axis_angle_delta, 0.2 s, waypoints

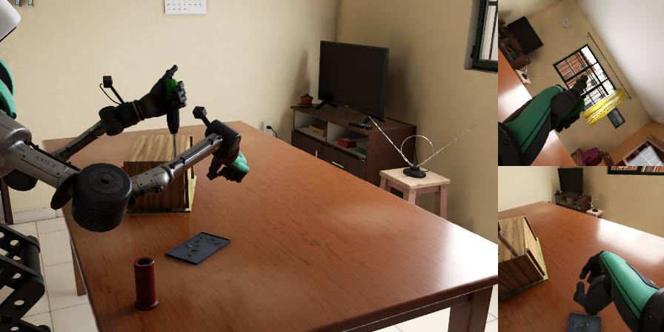R 596 -65 153, -25 53 -81, 92 40 -3, 0, tips 17 37 107, 19 58 108, 6 43 74, -10 40 66, -21 39 59. L 566 74 368, 65 -71 27, -69 -70 -17, 0, tips 67 -95 78, 21 -40 85, 6 -30 74, -11 -31 73, -29 -44 76. Base. Camera 156 -1243 582, 39 87 -30, 91 -41 0

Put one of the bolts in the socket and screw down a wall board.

right position: 0.0 -1.3 -1.8; rotation: -0.27 -0.36 0.89 10.1; thumb: 0.0 0.0 0.0; index: 0.0 0.0 0.0; middle: 0.0 0.0 0.0; ring: 0.0 0.0 0.0; little: 0.0 0.0 0.0
left position: 0.1 0.1 -0.4; rotation: -0.61 0.79 0.08 0.4; thumb: -0.3 -0.1 0.2; index: 0.0 0.1 -0.3; middle: 0.0 -0.2 -0.5; ring: 0.0 -0.1 -0.3; little: 0.0 0.0 -0.1
base: 0.0 0.0 0.0
